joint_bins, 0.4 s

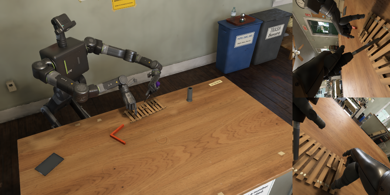R joints 75 -6 -92 70 37 -91 102, 521 95 828, 0 0 -100, 92 -39 0, 69, tips 15 -10 123, 15 105 124, 7 43 74, -10 40 66, -21 39 59. L joints 59 43 -48 66 -68 55 66, 648 237 917, 69 -22 -69, 17 98 -15, 0, tips 65 -96 79, 21 -29 73, 5 -27 62, -11 -25 57, -29 -45 74. Torso joints 280. Base. Camera 1502 -984 2001, -50 63 -59, 81 59 -5

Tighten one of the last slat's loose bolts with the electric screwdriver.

129 131 128 132 129 130 124 152 128 138 130 128 117 130 128 128 128 128 128 128 128 128 128 126 131 127 137 125 123 132 0 128 128 128 128 128 128 128 128 128 128 128 128 128 128 128 128 128 128 128
